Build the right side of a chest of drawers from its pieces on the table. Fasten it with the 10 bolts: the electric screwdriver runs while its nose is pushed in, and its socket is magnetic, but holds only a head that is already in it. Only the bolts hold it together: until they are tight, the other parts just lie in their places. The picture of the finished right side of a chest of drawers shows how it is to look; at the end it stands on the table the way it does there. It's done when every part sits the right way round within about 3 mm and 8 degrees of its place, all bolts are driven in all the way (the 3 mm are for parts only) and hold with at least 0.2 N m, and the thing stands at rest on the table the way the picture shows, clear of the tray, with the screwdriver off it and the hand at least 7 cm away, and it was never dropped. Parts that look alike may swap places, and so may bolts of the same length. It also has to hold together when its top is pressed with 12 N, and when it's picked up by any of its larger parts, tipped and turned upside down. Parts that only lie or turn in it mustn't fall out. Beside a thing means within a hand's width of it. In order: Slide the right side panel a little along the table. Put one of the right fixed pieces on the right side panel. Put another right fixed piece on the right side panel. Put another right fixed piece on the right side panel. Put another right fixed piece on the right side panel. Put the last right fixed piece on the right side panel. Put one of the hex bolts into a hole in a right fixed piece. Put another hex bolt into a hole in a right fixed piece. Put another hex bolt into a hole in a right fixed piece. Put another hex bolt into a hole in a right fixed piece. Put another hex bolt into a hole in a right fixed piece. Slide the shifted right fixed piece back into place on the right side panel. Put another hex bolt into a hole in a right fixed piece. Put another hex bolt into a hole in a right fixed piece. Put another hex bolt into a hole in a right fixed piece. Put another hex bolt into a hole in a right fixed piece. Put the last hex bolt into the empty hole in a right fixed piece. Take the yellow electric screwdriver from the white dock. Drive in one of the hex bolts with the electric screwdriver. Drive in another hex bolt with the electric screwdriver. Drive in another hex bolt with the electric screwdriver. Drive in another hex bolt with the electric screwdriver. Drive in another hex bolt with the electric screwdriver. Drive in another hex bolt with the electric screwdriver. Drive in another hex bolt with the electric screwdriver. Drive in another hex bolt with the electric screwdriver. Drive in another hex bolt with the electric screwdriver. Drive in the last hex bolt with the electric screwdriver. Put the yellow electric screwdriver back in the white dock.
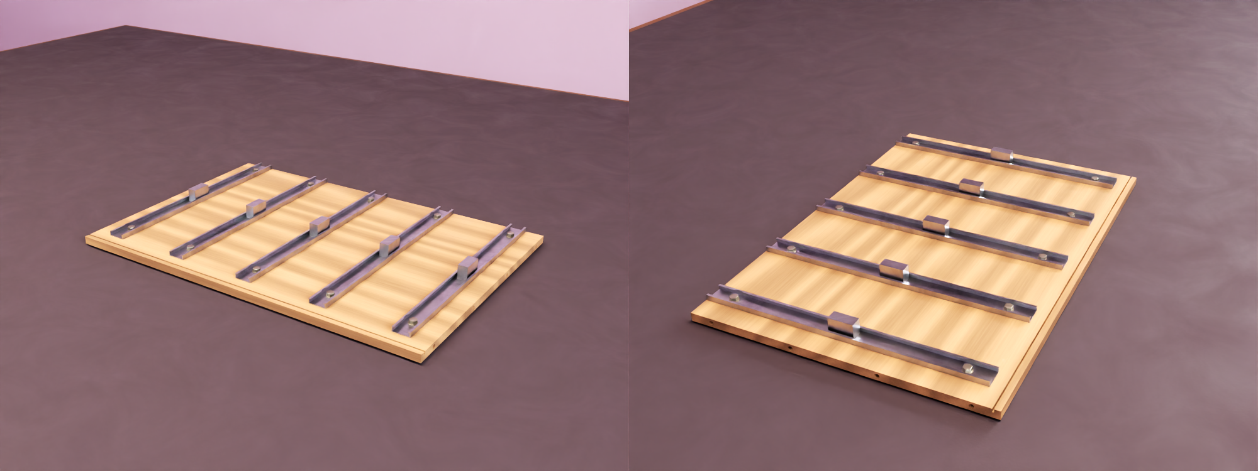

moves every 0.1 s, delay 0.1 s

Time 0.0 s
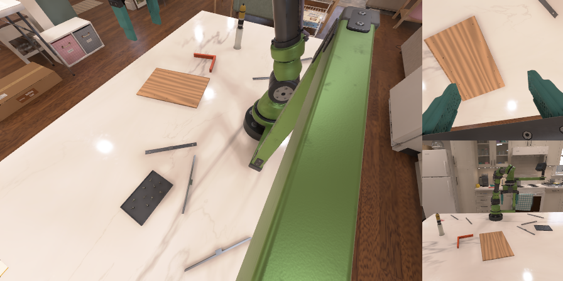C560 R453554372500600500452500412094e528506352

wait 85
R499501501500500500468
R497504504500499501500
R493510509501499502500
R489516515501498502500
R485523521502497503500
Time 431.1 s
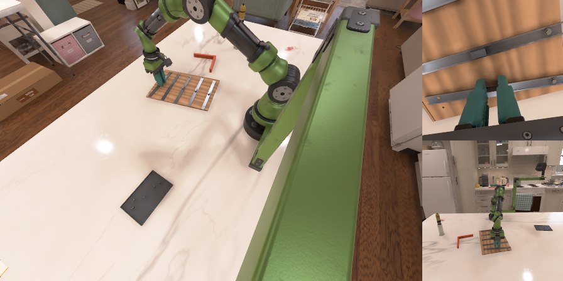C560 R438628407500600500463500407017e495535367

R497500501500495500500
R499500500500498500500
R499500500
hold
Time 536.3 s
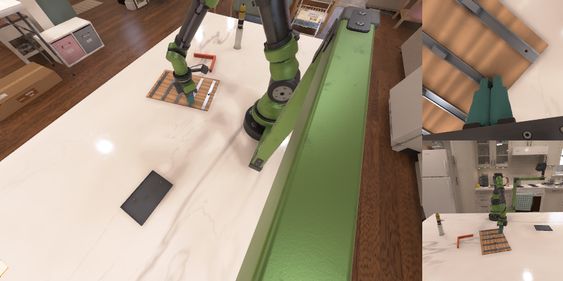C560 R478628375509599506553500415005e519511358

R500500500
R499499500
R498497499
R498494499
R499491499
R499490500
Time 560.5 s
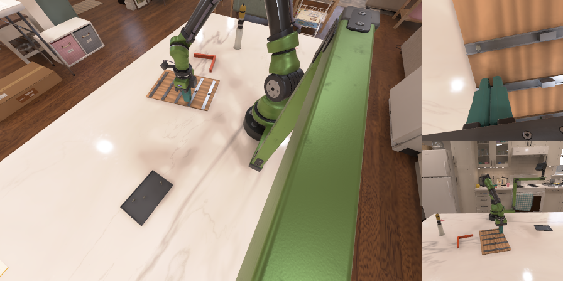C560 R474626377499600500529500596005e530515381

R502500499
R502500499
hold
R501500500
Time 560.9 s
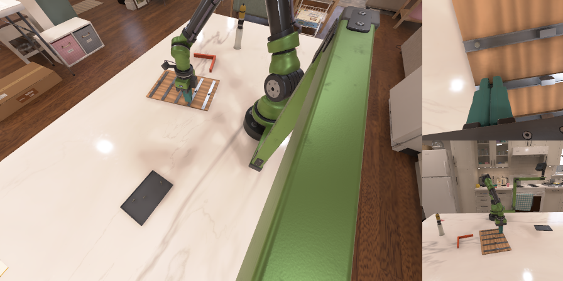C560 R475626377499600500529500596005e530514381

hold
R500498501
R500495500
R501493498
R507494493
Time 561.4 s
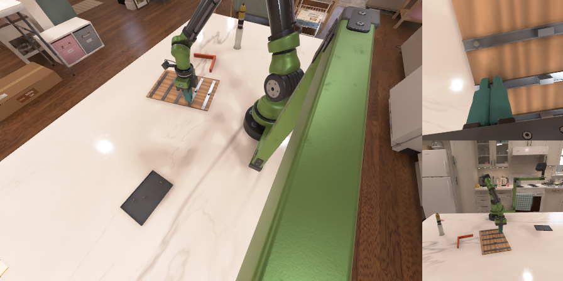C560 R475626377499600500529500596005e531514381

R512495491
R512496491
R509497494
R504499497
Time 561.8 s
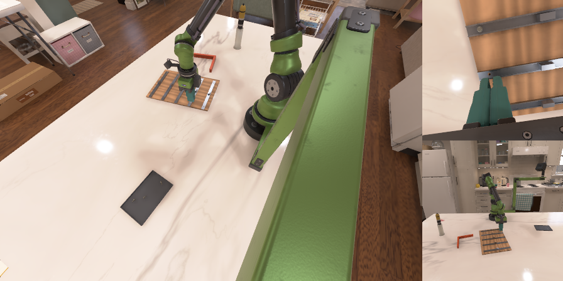C560 R479623374499600500529500596005e535510377

hold
hold
R500500500
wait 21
R498501501
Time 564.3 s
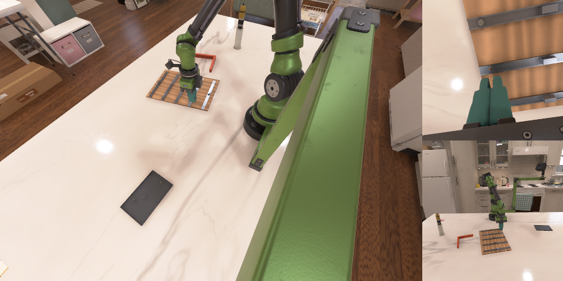C560 R480623373499600500529500596005e535510377

R494502502
R490504503
R487505504
R487505503
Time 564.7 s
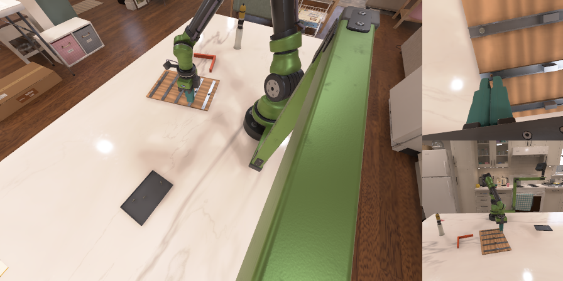C560 R476625374499600500528500596005e532512379

R490505502
R495505501
R498504500
R500503500
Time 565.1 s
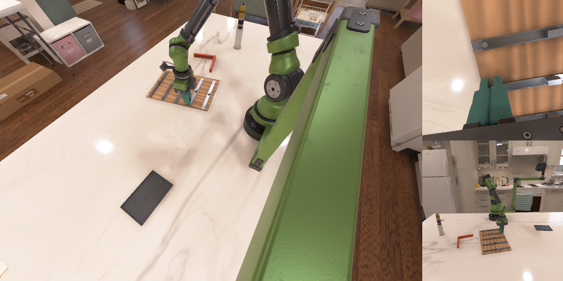C560 R473626375499600500529500596005e529514381

hold
R500501500
hold
R499501500
hold
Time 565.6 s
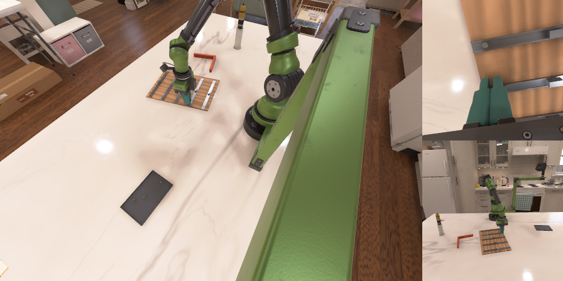C560 R473627375499600500529500596005e529515381

hold
R501500500
hold
R501501500
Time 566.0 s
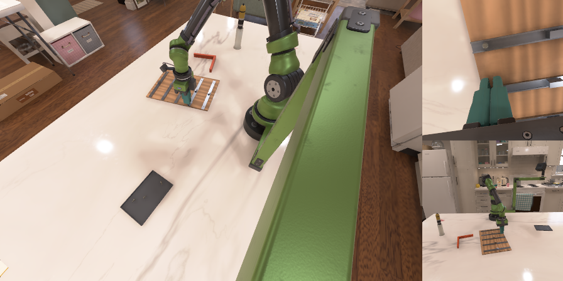C560 R473627375499600500529500596005e529515381

R500502500
R500503501
R500502501
R501502500
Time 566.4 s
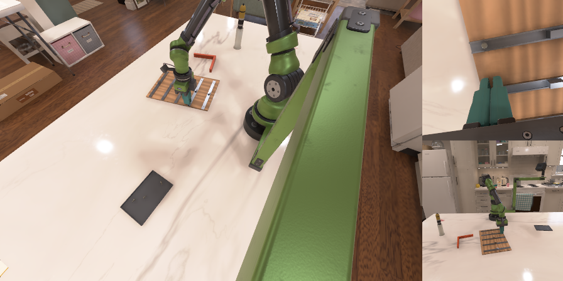C560 R474628375499600500529500596005e528515381

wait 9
R501502500
hold
hold
hold
hold
R500502500
hold
R499502500
hold
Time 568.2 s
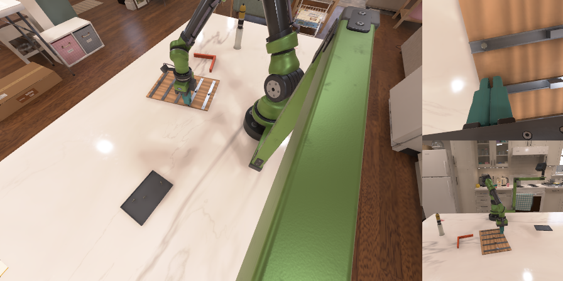C560 R474628375499600500529500596005e528515381

R499502501
R499502502
hold
R500502501
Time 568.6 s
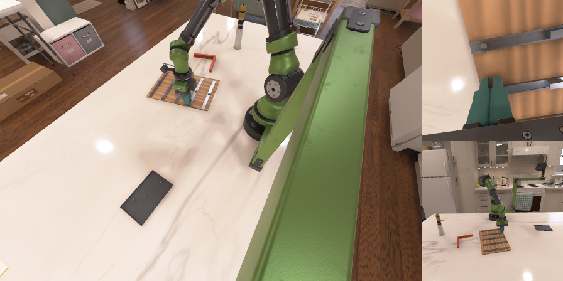C560 R474628375499600500529500596005e528515381

hold
R501501500
hold
hold
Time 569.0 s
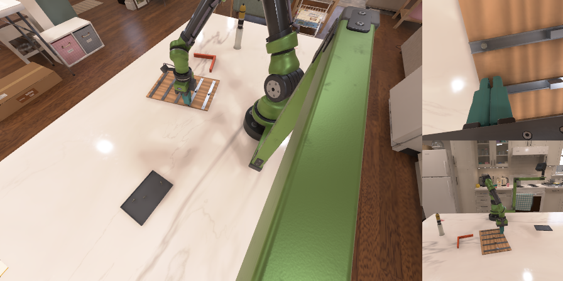C560 R474628375499600500529500596005e528515381

R500502500
R500503501500505500500
R500503501500511500500
R501503502500521500500
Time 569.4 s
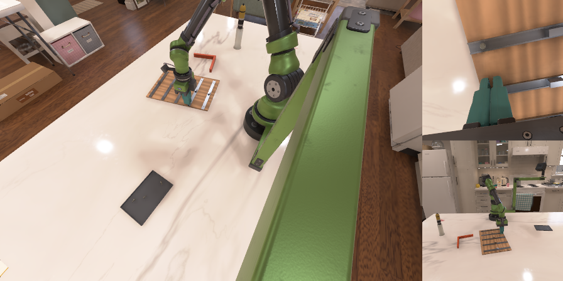C560 R474628375499600500536500593005e528515381

R501503502500530500500
R502503503501536500500
R503504502501539500500
R503504502500540500500
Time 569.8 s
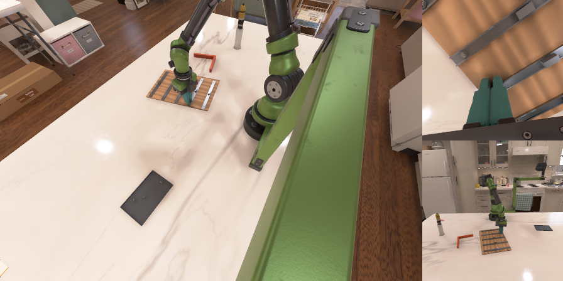C560 R474628376499600501576500565005e527513377

R503503502500540500500
R504503501500540500500
R504503500501541500500
R504503500501541500500
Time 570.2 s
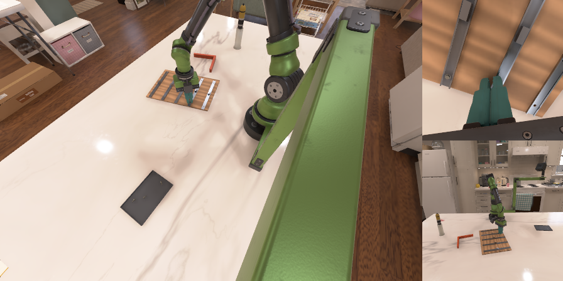C560 R476628377500600501598500520005e527512374

R504503500500540500500
R504503499500540500500
R504503499500541500500
R504503498500541500500
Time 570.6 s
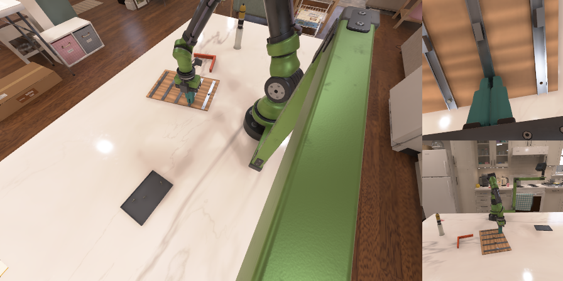C560 R478628377500600501589500455005e526511369

R504503497500540499500
R503503496501540499500
R503503496500541499500
R502503496500541500500
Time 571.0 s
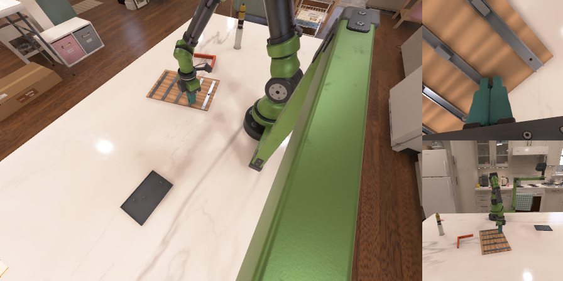C560 R479628376501600502556501417005e525510366

R501503495500540500500
R501503495500540500500
R500503495499540500500
R499503495499541500500
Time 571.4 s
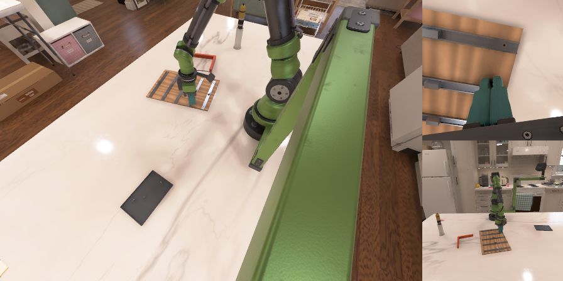C560 R479628374501600500493500400005e524509361

R499503496500541499500
R498502496500540500500
R498502496500540500500
R498502496500540500500
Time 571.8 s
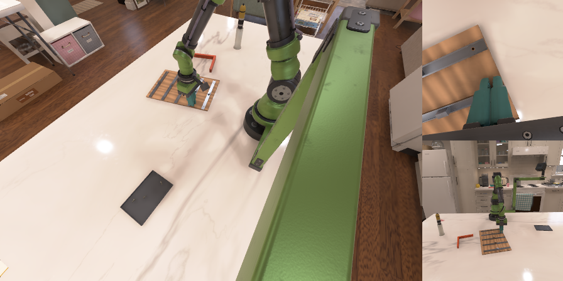C560 R479628372501600500445500417005e523509358

R497502496499541500500
R497502497499541500500
R496502497500540500500
R496502498500540500500
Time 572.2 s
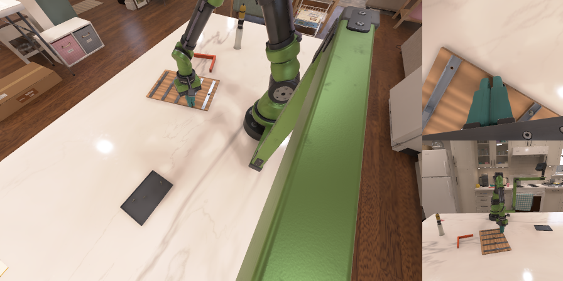C560 R477628371501600499408500462005e521509355

R496502499499541500500
R496502500499541500500
R496502501500540500500
R496501501500540500500
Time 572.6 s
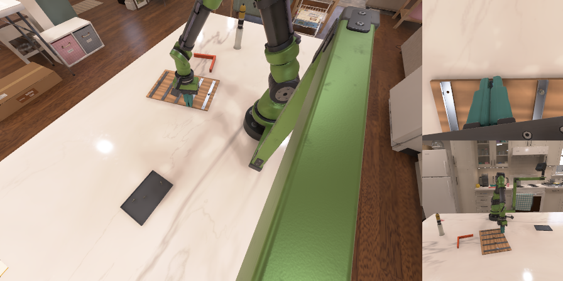C560 R476628371500600498402500519005e519510351

R496501502500541500500
R496502502500541500500
R496502503501540500500
R497502503501540500500
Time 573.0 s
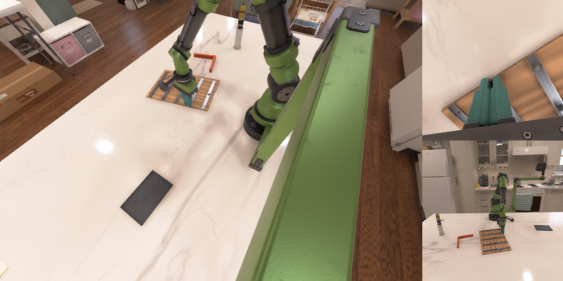C560 R474628372500600498429501571005e517511348

R497502503500540501500
R498502504500540501500
R498503504501540500500
R499503504501541500500
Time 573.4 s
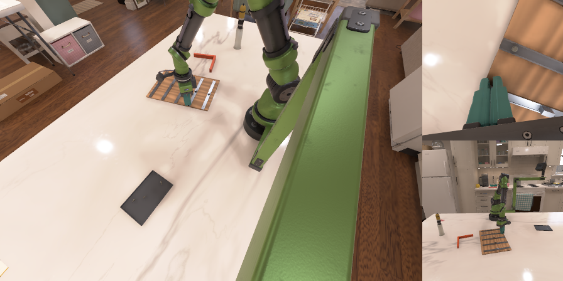C560 R473628374499600499480501598005e515512344

R500503504501540500500
R500503503500539501500
R501502502500537501500
R501502502501534500500e496504492
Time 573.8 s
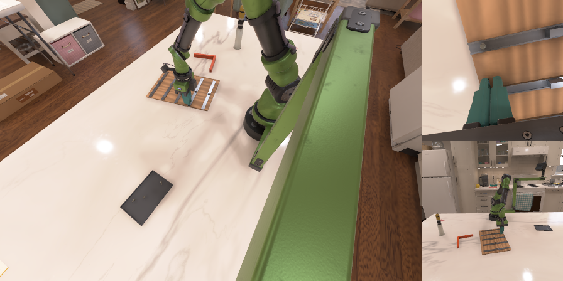C560 R474628375499600500537501593005e512514339

R501502501500529500500
R501502501500524500500e495505491
R501502501500519500500e493507486
R501501500500511500500
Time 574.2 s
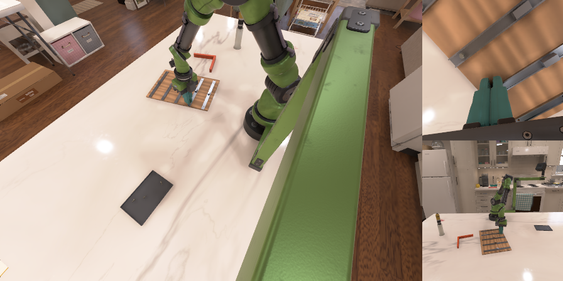C560 R474628376499600501570500571005e511515336

Re497504491
R500500499500501500500
hold
hold
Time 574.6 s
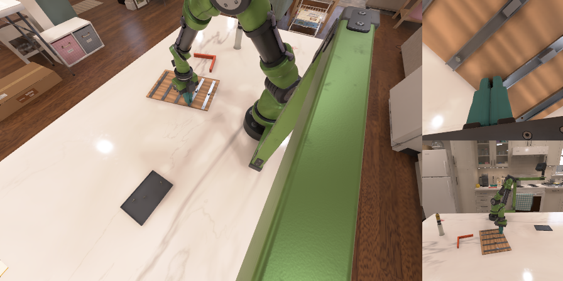C560 R474628376499600501575500566005e510517332

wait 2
R500500499500500500515
R500500499500500500508
hold
R500501499499500500500
R500500500
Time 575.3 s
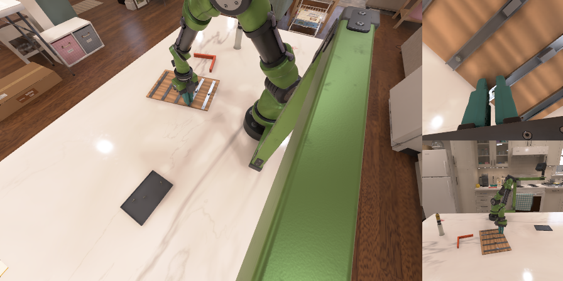C560 R475628376499600501575500566013e510517331

R500499500
R500497500
R502494498
R505493495
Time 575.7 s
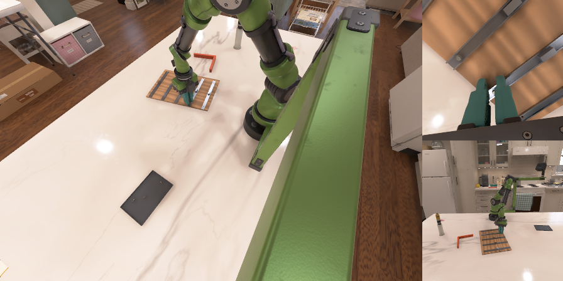C560 R475628376499600501575500566013e510517332

R507492492
R508493491
R507494492
R506496493
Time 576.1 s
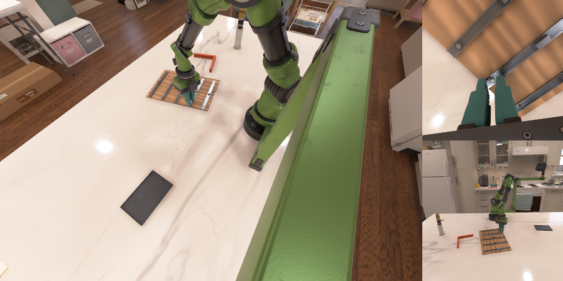C560 R477625373499600501575500566013e515514330

hold
hold
hold
hold
hold
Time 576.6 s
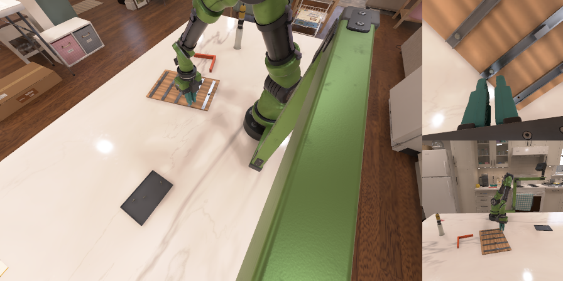C560 R479624371499600501575500566013e517513329

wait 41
R500499499500499500513
R499497497500497500500
R497495491500493500500
R492493482500486500500e512493503
R487491472500478500500e516490508
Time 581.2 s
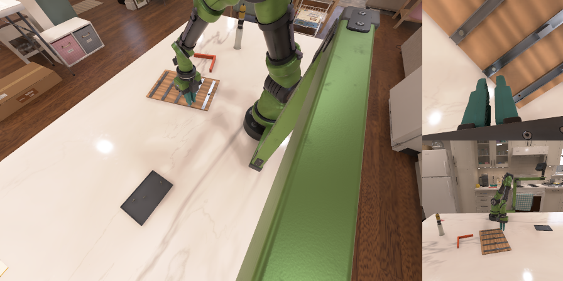C560 R478623370499600501571500570013e518512329

R483490463500471501500e517489510
R481490457500467501500e514491510
R480491454501466501500e509495508
R479492452500466502500
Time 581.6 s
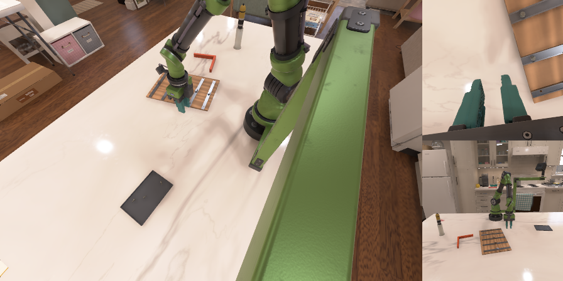C560 R470618352498600501533500595026e525507333

R480494452500468503500e500500500
R482495451500470503500
R480496451499472503500
R479498450498473503500
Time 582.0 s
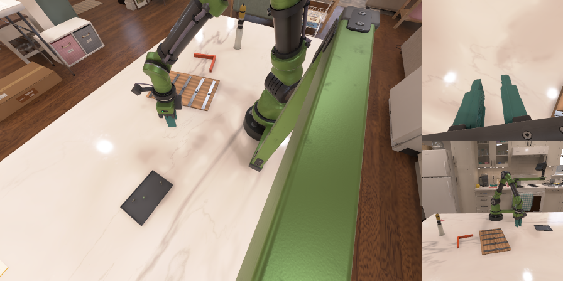C560 R462615332494600500487500599026e524508331

R479499450498475504500e488507495
R479501450498477505500
R480501451497480505500
R482503450496482505500
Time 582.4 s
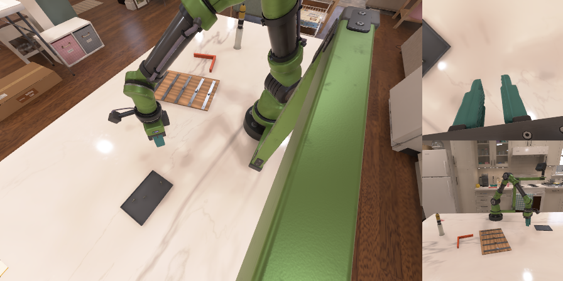C560 R454615313490599495456500590026e520511329

R482505450496484506500
R482507450496486506500e483514492
R482507451495488506500
R480508455494490506500
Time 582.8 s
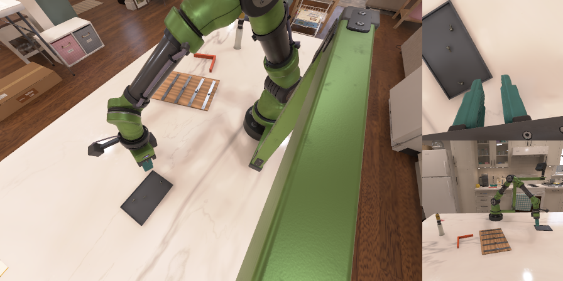C560 R446617292485598487435500576026e514516324

R481510457494492505500
R483511462495494505500
R487512468496497504500
R491511477497498503500
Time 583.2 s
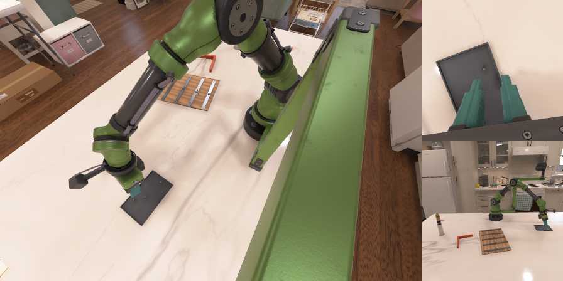C560 R438622272479595477425500567026e505526317

R495508487498499502500
R499505495
R500503499
R500501500
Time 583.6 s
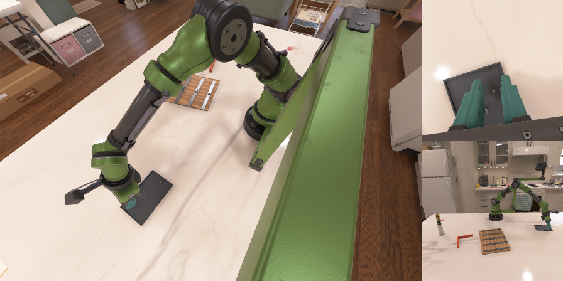C560 R436625267478594474425500566026e504528315

hold
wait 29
R500501500500500500495
hold
R500502500
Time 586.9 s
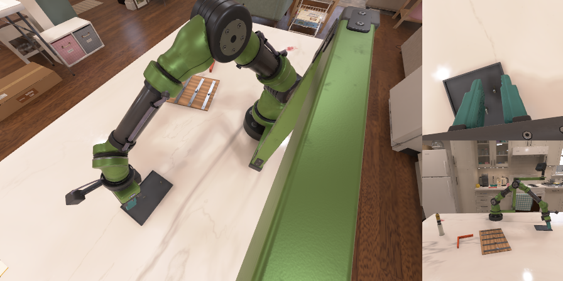C560 R436625267478594474425500566026e504528315

R500502500
R500503501499500500495
R500503501
R500504501500499500496
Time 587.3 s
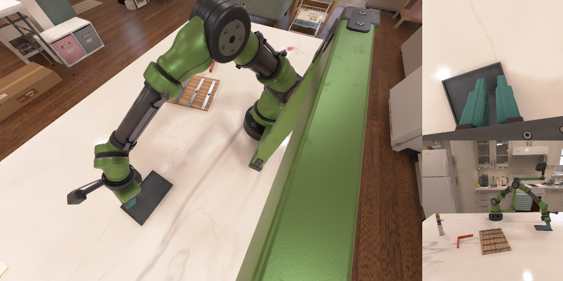C560 R436626267478594474425501566015e504529316

R500504500
R499504500
R500505500
R500505500
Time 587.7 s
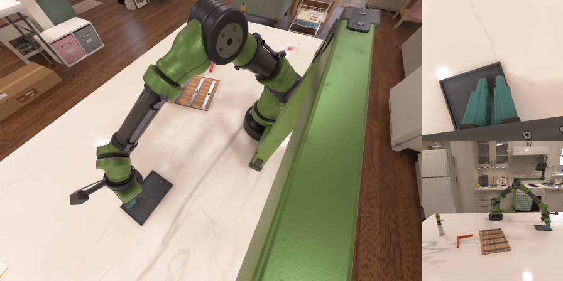C560 R436628267478594474424500565011e503529316

R500505500
hold
hold
R500500500500500500497
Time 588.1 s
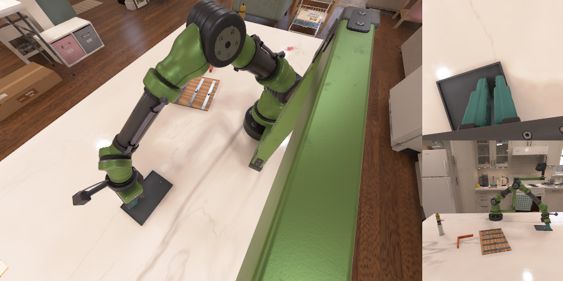C560 R436629267478594474424500565011e502530315

hold
hold
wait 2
R500500500500500500497
hold
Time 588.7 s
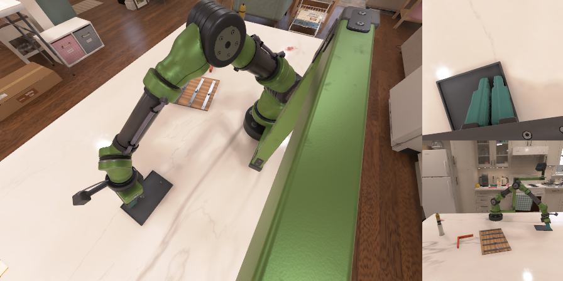C560 R436629267478594474424500565006e502530315

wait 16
R500498500
R500495500
R501489503501497500500e501494508
R503484507501493499500
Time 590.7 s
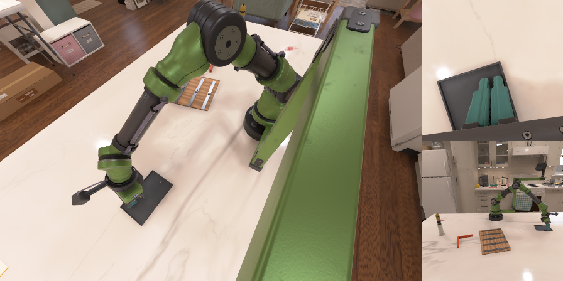C560 R436628267478594474424500565006e503529317

R505483514502485498500
R509484522504476497500
R512486530505468497500
R515490535506462497500
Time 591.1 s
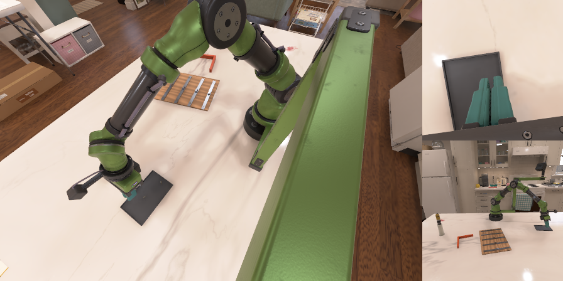C560 R438622273486595473412500548006e502526323

R516493539506458498500
R517493541506456498500
R517492544506456499500
R517492546506456500500
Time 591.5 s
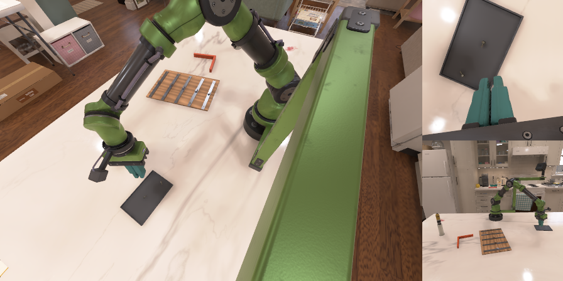C560 R445618289503598479400501490006e502523335

R517493547506456500500
R517494548505456500500
R518496551504456499500
R518498554504455499500
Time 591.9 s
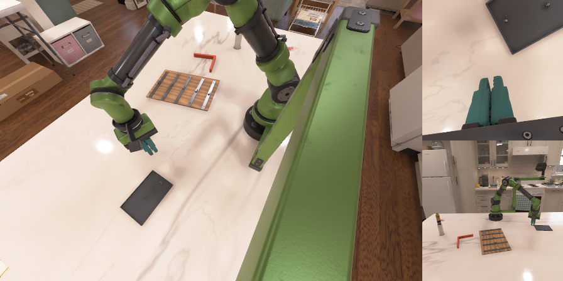C560 R453614311513599494432504427006e507518345

R517499555504456499500
R516499555504456499500
R515502556505457498500
R514506557505458497500e513494518
